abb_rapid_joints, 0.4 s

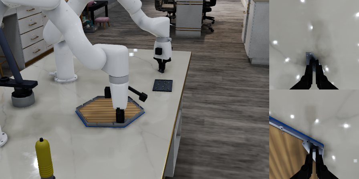R joints 64 27 -37 122 26 39 0, 497 -102 40, 0 0 -100, 16 -99 0, 7. L joints 3 37 -31 107 26 44 28, 563 564 29, 0 0 -100, 94 -34 0, 7. Camera 814 -1153 620, -22 89 -39, 97 23 -2
T_ROB_R: MoveAbsJ [63.7,26.7,-36.8,122.3,25.7,38.6,-0.1], vmax, fine, tool0;
T_ROB_R: g_MoveTo 6.8;
T_ROB_L: MoveAbsJ [3.4,36.6,-31.2,107.1,26.5,43.8,27.6], vmax, fine, tool0;
T_ROB_L: g_MoveTo 6.8;

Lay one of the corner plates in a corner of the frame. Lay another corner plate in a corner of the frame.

T_ROB_R: MoveAbsJ [63.6,27.1,-36.6,122.0,25.8,38.7,-0.1], vmax, fine, tool0;
T_ROB_R: g_MoveTo 17.9;
T_ROB_L: MoveAbsJ [4.1,35.0,-32.1,107.3,25.4,45.0,28.3], vmax, fine, tool0;
T_ROB_L: g_MoveTo 0.0;
